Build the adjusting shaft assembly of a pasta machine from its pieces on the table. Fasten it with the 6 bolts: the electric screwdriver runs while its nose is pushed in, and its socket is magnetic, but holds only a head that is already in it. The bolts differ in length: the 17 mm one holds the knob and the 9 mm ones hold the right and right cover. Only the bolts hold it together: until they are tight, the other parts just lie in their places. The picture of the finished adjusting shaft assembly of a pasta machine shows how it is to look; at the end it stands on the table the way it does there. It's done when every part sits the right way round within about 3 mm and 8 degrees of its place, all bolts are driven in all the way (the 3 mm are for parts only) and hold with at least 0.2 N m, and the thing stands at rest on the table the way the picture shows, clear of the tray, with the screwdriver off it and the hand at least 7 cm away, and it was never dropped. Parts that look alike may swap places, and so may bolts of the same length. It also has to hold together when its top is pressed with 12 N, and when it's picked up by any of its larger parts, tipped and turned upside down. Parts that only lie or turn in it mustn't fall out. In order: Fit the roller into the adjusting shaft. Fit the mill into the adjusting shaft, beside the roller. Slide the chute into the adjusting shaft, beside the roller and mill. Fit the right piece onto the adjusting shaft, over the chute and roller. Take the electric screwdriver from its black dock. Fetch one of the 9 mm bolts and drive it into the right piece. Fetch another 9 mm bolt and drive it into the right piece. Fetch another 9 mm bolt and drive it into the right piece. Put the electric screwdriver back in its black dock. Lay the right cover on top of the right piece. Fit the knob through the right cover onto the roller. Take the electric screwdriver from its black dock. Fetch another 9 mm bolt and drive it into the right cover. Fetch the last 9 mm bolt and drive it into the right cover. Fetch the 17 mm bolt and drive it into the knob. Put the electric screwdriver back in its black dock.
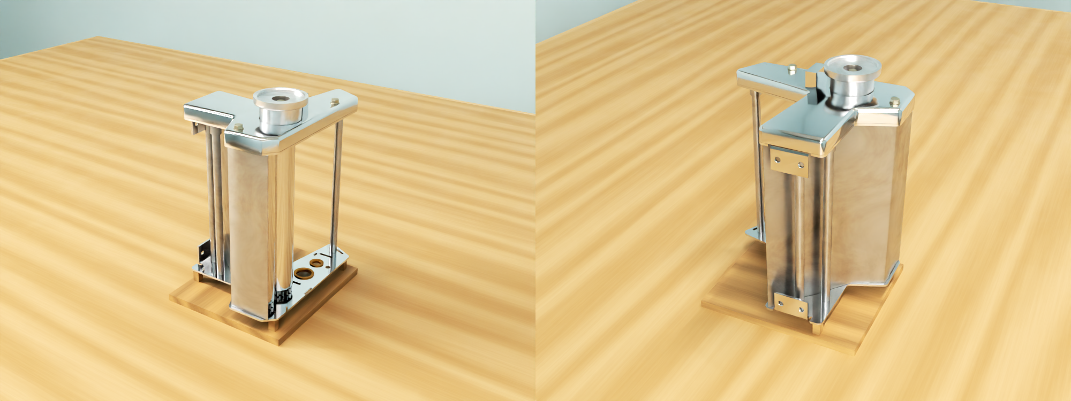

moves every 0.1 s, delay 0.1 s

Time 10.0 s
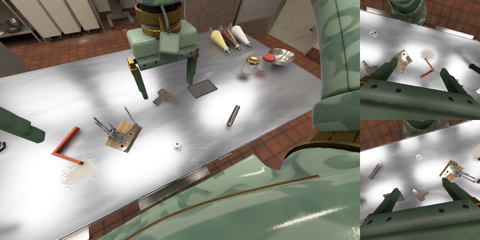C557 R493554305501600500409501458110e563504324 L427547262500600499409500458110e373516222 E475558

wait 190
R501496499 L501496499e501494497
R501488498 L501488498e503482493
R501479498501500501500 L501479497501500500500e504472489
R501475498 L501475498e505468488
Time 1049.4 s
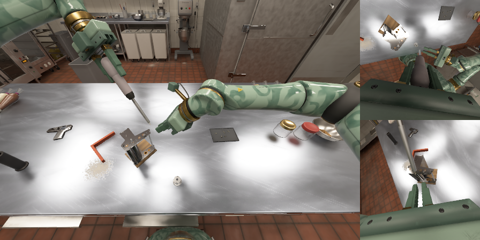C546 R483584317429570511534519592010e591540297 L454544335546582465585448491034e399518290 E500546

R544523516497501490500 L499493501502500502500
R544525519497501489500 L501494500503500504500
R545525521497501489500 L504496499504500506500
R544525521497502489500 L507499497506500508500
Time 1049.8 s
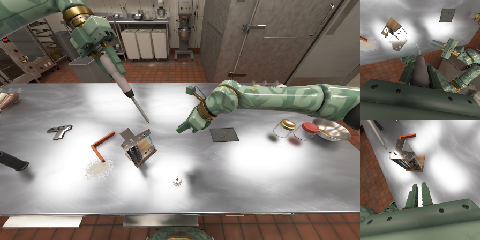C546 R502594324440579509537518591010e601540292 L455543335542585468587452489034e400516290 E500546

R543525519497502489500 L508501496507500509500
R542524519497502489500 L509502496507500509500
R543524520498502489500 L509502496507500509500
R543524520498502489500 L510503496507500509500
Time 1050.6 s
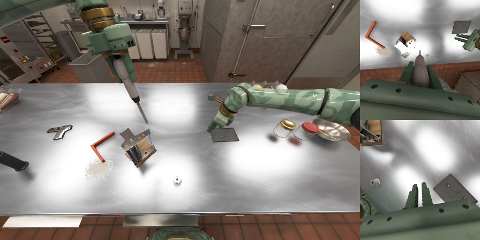C546 R538616341467594505547512588010e605541289 L462546333516598488597482482034e403511289 E500546

R543522521498502489500 L509503496507500509500
R543522520498502489500 L507507497506500507500
R542521520499502489500 L505512497504500505500
R541522520499502488500 L503515497502500503500
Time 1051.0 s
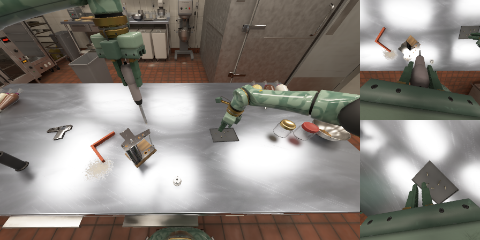C546 R554624348480598502550509586010e602544291 L465548332505600497598495481034e406508290 E500546

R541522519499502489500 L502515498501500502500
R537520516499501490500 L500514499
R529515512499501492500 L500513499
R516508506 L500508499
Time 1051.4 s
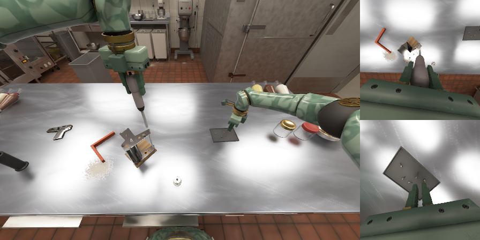C546 R572634356495600499553503585010e596548294 L466555331501600499598499481034e406511291 E500546

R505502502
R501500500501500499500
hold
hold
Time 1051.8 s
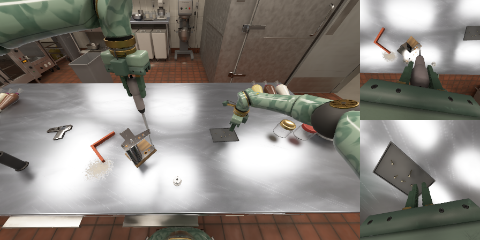C546 R576636358499600499554501584010e594550295 L466558331501600499598499481034e405513292 E500546

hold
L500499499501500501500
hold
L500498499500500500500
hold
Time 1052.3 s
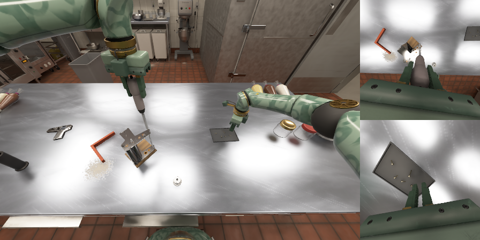C546 R576636358499600499554501584010e594550295 L466558331500600500598500481034e405512291 E500546

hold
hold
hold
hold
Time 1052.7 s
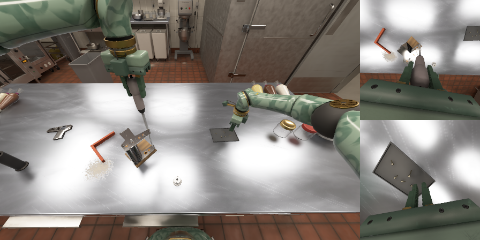C546 R576636358499600499554501584010e594550295 L466558331501600500598499481034e405512291 E500546

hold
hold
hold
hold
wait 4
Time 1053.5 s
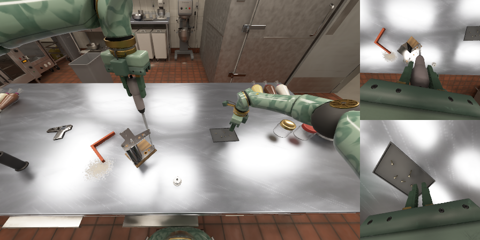C546 R576636358499600499554501584010e594550295 L466558331501600500598499481034e405512291 E500546

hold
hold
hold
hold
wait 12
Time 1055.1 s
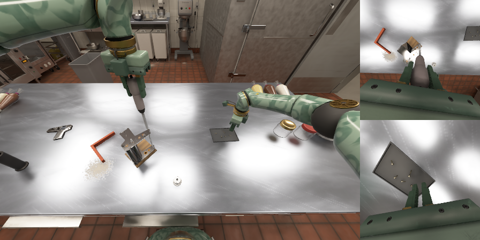C546 R576636358499600499554501584010e594550295 L466558331501600500598499481034e405512291 E500546

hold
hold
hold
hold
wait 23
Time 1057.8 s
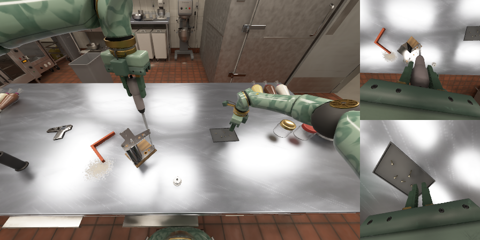C546 R576636358499600499554501584010e594550295 L466558331501600500598499481034e405512291 E500546

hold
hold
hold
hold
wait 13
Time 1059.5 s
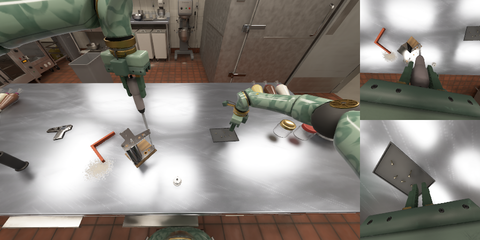C546 R576636358499600499554501584010e594550295 L466558331501600500598499481034e405512291 E500546

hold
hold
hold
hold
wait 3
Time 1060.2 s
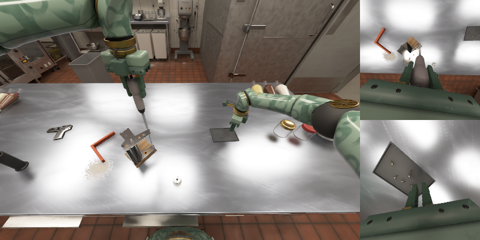C546 R576636358499600499554501584010e594550295 L466558331501600500598499481034e405512291 E500546

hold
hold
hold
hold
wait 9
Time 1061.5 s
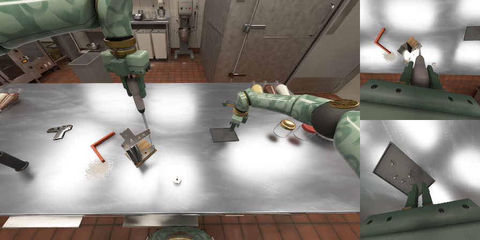C546 R576636358499600499554501584010e594550295 L466558331501600500598499481034e405512291 E500546

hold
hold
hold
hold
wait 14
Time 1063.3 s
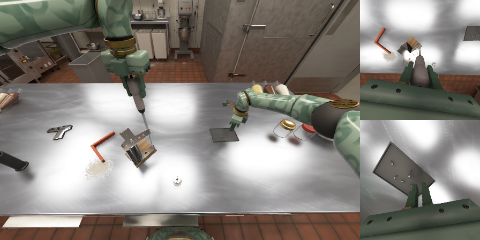C546 R576636358499600499554501584010e594550295 L466558331501600500598499481034e405512291 E500546

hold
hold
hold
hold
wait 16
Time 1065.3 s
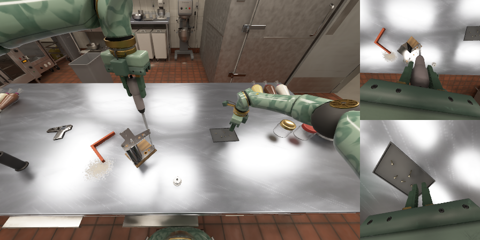C546 R576636358499600499554501584010e594550295 L466558331501600500598499481034e405512291 E500546

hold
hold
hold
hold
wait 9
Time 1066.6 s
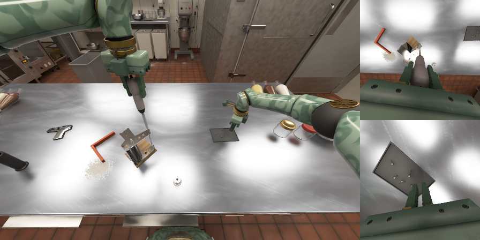C546 R576636358499600499554501584010e594550295 L466558331501600500598499481034e405512291 E500546

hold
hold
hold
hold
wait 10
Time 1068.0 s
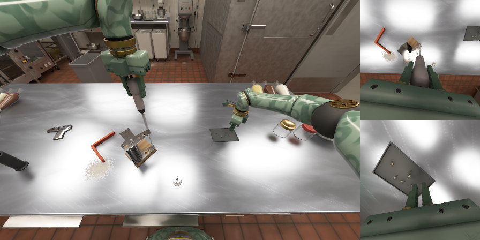C546 R576636358499600499554501584010e594550295 L466558331501600500598499481034e405512291 E500546

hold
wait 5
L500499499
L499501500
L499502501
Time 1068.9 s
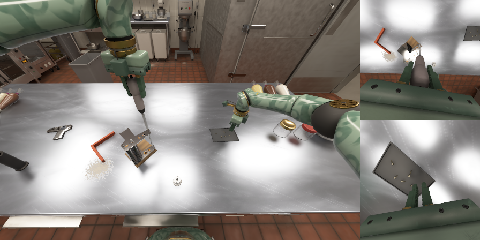C546 R576636358499600499554501584010e594550295 L466558331501600500598499481034e405512291 E500546

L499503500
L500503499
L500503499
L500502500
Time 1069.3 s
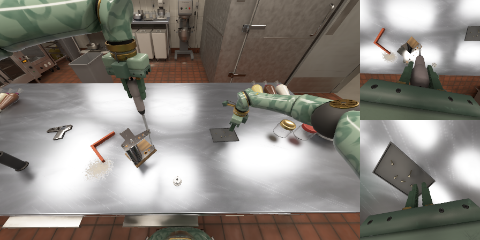C546 R576636358499600499554501584010e594550295 L466560332501600500598499481034e405514292 E500546

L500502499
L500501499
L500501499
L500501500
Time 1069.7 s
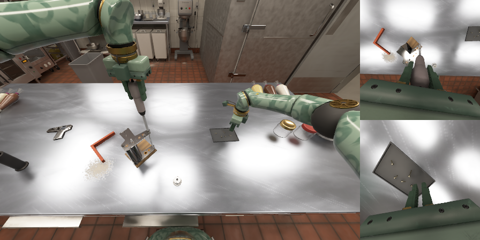C546 R576636358499600499554501584010e594550295 L466561332501600500598499481034e405514292 E500546

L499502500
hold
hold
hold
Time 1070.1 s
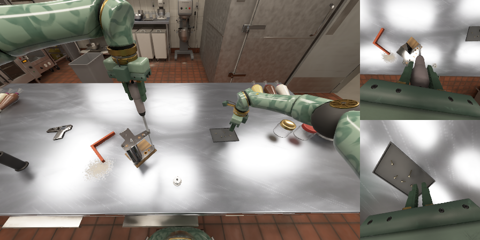C546 R576636358499600499554501584010e594550295 L465562332501600499598499481034e405515292 E500546

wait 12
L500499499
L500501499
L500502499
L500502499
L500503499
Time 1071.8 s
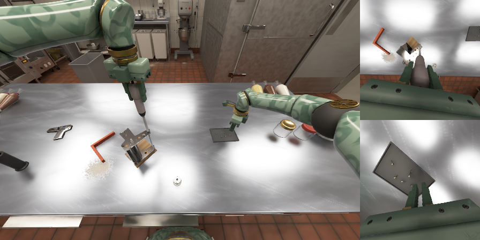C546 R576636358499600499554501584010e594550295 L465562332501600499598499481034e405515292 E500546

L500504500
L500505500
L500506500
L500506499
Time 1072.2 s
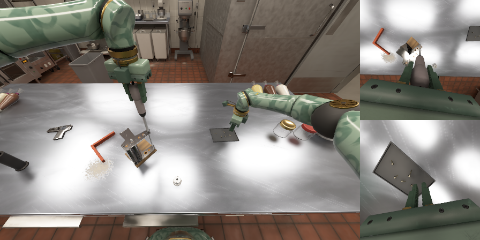C546 R576636358499600499554501584010e594550295 L465563332501600500598499481034e405516292 E500546

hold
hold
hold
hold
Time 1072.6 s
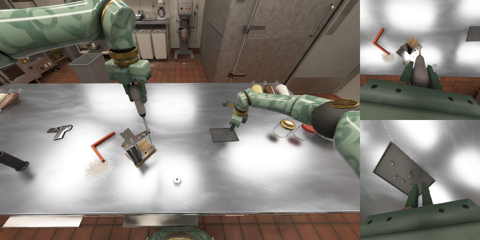C546 R576636358499600499554501584010e594550295 L465564332500600500598500481034e404516293 E500546

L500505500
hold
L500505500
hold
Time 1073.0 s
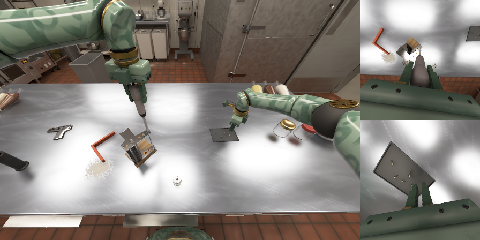C546 R576636358499600499554501584010e594550295 L465564332500600500598500481034e405516293 E500546

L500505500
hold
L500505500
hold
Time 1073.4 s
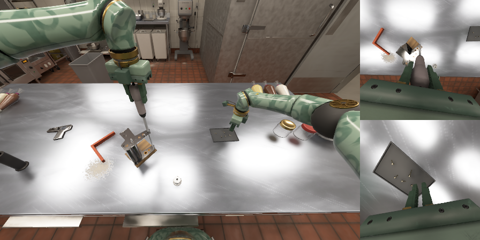C546 R576636358499600499554501584010e594550295 L465564332500600500598500481034e405516293 E500546

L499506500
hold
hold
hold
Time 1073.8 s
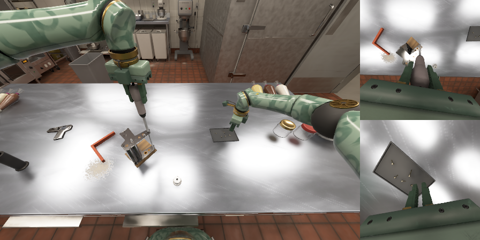C546 R576636358499600499554501584010e594550295 L465564332501600500598499481034e404516293 E500546

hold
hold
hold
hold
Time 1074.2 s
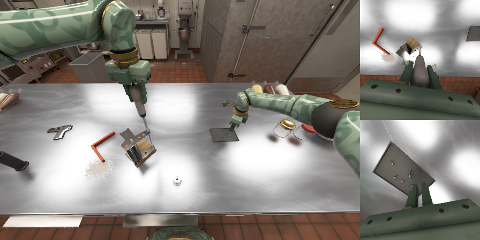C546 R576636358499600499554501584010e594550295 L465564332501600500598499481034e404516293 E500546

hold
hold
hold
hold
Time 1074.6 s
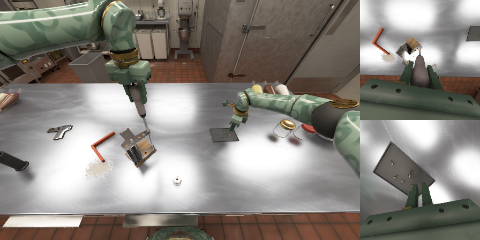C546 R576636358499600499554501584010e594550295 L465564332501600500598499481034e404516293 E500546

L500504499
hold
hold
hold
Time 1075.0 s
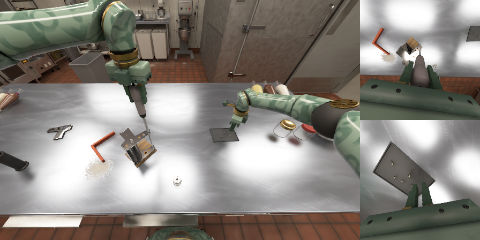C546 R576636358499600499554501584010e594550295 L465564332501600500598499481034e404516293 E500546

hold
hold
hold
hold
